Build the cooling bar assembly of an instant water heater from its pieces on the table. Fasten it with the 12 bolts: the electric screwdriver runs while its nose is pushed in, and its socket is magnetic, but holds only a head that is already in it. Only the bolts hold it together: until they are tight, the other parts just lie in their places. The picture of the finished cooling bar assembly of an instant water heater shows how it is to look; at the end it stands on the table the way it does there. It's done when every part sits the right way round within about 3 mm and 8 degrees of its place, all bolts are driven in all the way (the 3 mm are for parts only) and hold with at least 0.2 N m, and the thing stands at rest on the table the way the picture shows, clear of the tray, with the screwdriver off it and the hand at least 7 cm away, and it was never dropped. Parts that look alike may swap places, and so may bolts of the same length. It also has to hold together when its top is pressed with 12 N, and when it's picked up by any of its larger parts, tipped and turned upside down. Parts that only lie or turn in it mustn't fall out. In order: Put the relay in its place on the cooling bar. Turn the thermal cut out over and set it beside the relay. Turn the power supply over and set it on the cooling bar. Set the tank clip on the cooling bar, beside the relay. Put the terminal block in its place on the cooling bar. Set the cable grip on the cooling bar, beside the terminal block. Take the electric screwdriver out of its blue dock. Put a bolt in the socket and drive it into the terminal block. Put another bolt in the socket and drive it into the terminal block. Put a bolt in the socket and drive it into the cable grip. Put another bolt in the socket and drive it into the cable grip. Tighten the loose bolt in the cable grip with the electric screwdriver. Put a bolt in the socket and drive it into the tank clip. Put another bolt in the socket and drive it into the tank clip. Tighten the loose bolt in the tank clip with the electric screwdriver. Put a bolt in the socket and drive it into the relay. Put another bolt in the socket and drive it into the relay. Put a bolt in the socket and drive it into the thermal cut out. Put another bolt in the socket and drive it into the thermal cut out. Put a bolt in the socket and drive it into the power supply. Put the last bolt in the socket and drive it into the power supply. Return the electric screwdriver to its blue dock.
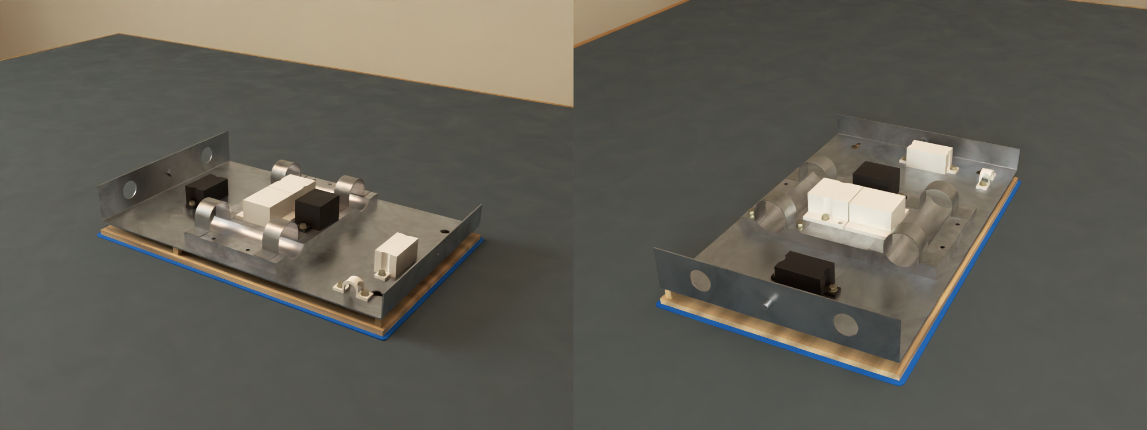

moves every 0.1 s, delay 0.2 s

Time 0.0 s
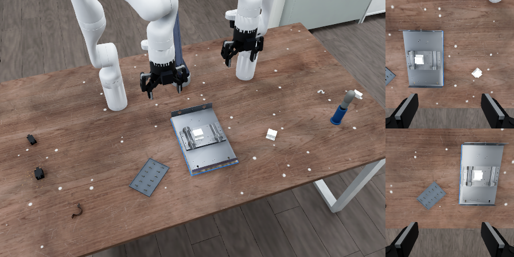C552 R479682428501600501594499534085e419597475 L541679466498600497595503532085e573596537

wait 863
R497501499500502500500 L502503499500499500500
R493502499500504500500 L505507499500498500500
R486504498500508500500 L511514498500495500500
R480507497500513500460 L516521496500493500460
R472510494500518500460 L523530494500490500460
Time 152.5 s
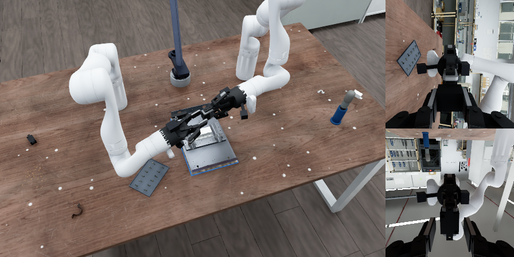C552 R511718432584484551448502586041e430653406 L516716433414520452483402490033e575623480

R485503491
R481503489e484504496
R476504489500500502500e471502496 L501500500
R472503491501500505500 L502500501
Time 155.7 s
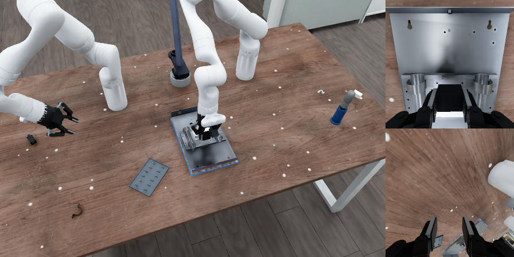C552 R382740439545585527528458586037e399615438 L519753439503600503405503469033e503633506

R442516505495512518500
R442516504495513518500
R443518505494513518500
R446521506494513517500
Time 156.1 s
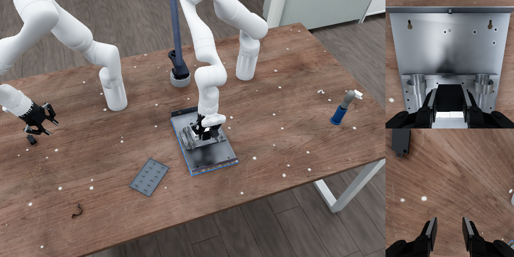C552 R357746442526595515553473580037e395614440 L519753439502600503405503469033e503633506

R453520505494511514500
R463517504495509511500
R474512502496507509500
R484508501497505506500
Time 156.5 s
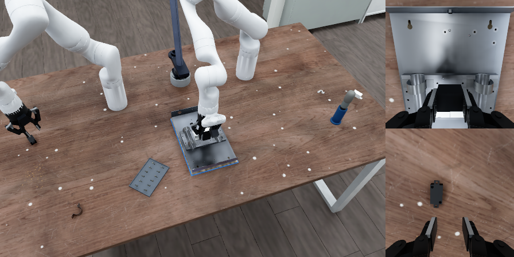C552 R336754445507600505570492571037e388616440 L519753439502600503405503469033e503633506

R492503501498502504500
R497501501
hold
hold
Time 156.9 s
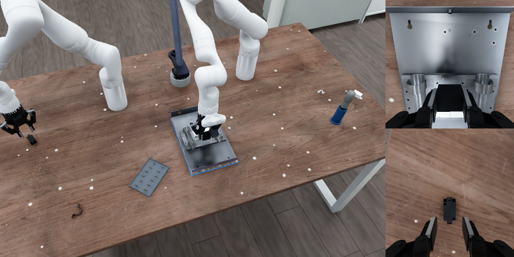C552 R330756446500600502574499567037e384617440 L519753439502600503405503469033e503633506

hold
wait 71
R500501500
R500503500 L500503500
R500507500 L500506499
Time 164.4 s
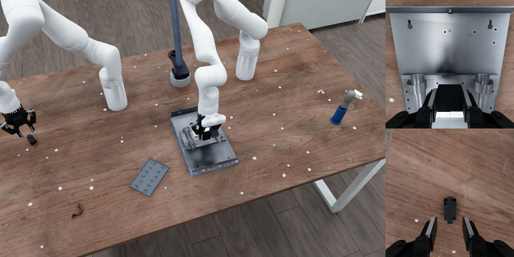C552 R330756446499600501574500567037e385617441 L519753439502600503405503469033e503633506

R500514500 L500509499
R501519501 L500510499
R501519501 L499509500
R501515500 L500507500
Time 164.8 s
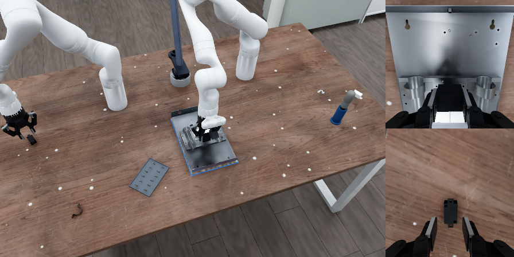C552 R330761446499600502574499567037e383619439 L519755438502600503405503469033e502634505

R500511500 L500505499
R500506501 L501504500
R499502500 L500503501
R500501500500500499463 L500502501
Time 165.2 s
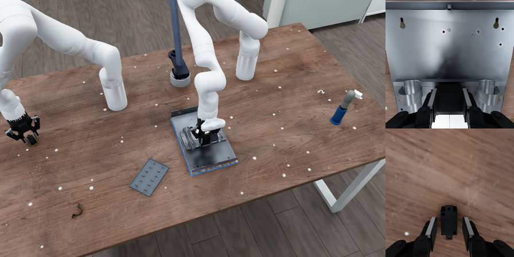C552 R330767446499600502574499567037e379622437 L519758438502600503405503469033e502636503

L500503500
hold
L501502500
hold
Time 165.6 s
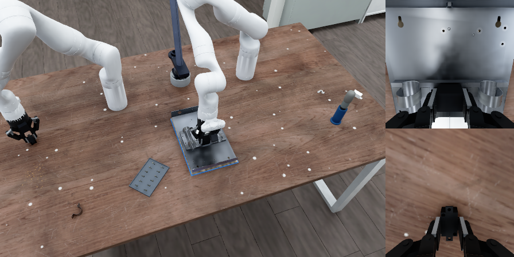C552 R330767446500600501574499567023e378623437 L518759438502600503405503469033e502636503

hold
R500499500
R500496500
R500493500
R499489500
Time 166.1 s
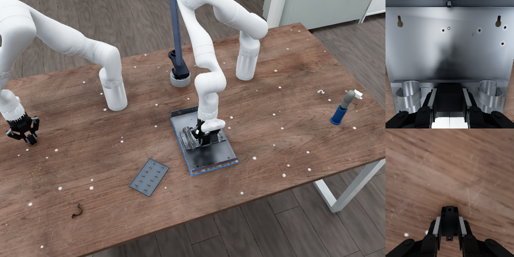C552 R330766446500600501574499567022e378622437 L518759438502600503405503469033e502636503

R500486500
R500487500
R500492501
R500496500
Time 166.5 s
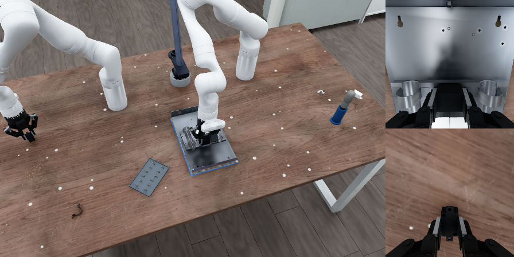C552 R330762446500600501574499567022e381620439 L518759438502600503405503469033e502636503

hold
hold
hold
hold
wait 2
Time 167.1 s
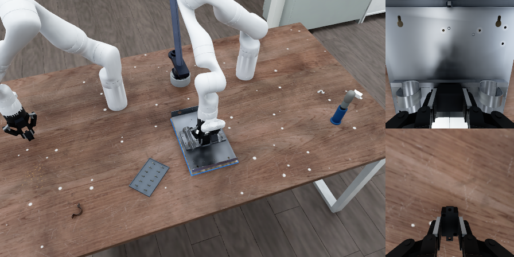C552 R330760446500600501574499567022e382619439 L518759438502600503405503469033e502636503

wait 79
L501501499500500500514
R504498500500499499500 L501501499500500500507
R509496500500498498500
R518492498500497495500
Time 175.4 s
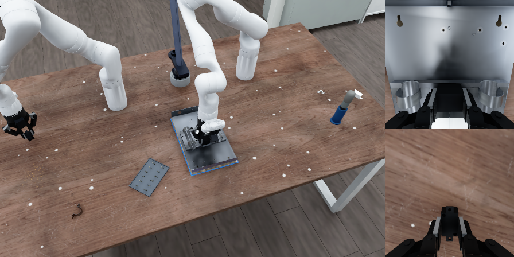C552 R330760446500600501574499567022e382619439 L519760438502600503405502469033e502636503

R526489497501496492500
R536484497501494489500 L499498500
R545482499501493487500 L499496501
R551481498500492485500 L499491501e498498505
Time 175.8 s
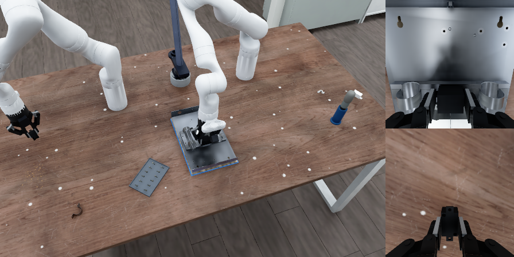C552 R337757445507600502571494570022e385617441 L519760438502600503405503469040e502637502

R553481497500492484500 L500488501
R553482497500492483500 L500483500500500501500
R554483497500492483500 L500480500500501503500
R555484497499492483500 L501476499499501509500
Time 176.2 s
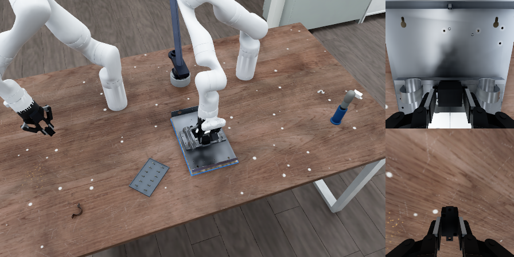C552 R357750444526597503561481577022e390612445 L519757439502600503405503469040e502635504

R556484497498492483500 L503475498498502515511
R551486498498493485500 L504474497497502519500e554465491
R545487497498494486500 L503475497496503523500e567465488
R541489497498495487500 L504475496496503524500e574470486
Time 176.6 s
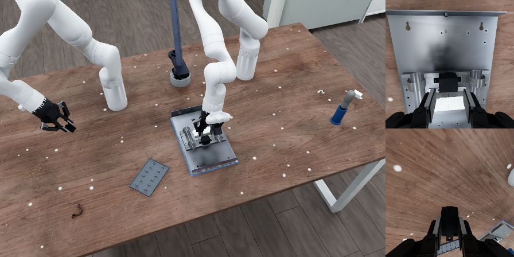C552 R380743443547588506545470584022e393610448 L519748438490599501405491471040e511626505

R539490498497495487500 L505475496496503524500e572478485
R538490498497496488500 L505475497495503525500e568486485
R536490498497496489500 L506476496495502525500e564494484
R537490498497496489500 L506477496495502526500e562501482
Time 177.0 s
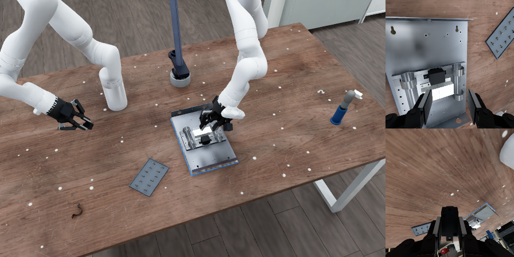C552 R399738441562578508532466588022e393610448 L520738437459591498412459477051e539614499

R537490498497496489500 L505476495494502526500
R541489497497496488500 L507476495494502527500
R546487496496496486500 L508472494493502530500
R551486497496496484500 L510472494493502531500
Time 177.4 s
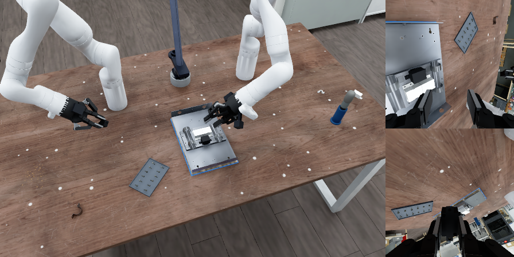C552 R417734440574567510519465592022e394610447 L523728435426567493434426485051e568615490

R554486497495496484500 L509473494493502529500
R555487497494496483500 L507479496495501524500
R555488496494497483500 L506486496497501517500
R555489496494498483500 L503492497498501510500
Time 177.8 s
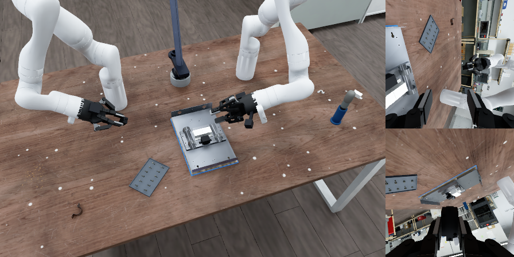C552 R436729438585552511507468594022e395613443 L525718433407537491464407494051e581623481

R555489496494498484500e508520472 L501496499499500505500
R555490496494498484500
R555491495494499483500
R555492496493500483500 L500501500
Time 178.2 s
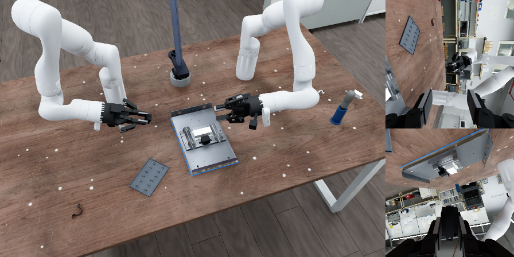C552 R460724436594532513495476597022e397619433 L526714431403521490479402497051e588629477

R555492497493500483500
R555492497494500484500
R553494497494501484500
R549496497494502485500
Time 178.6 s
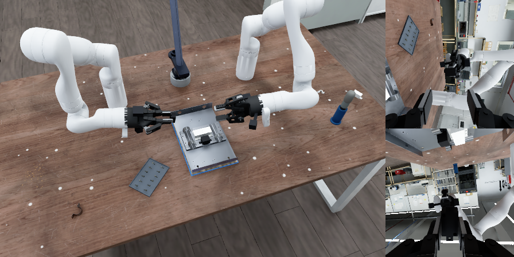C552 R484720434599510513488487598022e403632419 L526714431403521490480402497051e588629476

R540498498495502488500
R530499498496501491500
R520500498498501494500
R513501499499501496500
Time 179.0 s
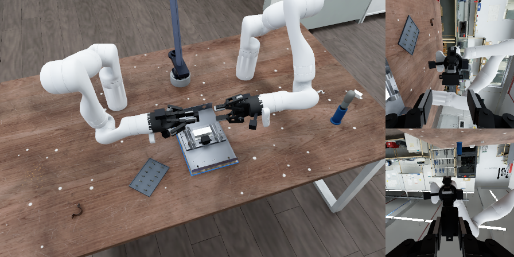C552 R505718433599490513487499599022e413648407 L526714431403521490479402497051e588629476

R506501500
hold
hold
hold
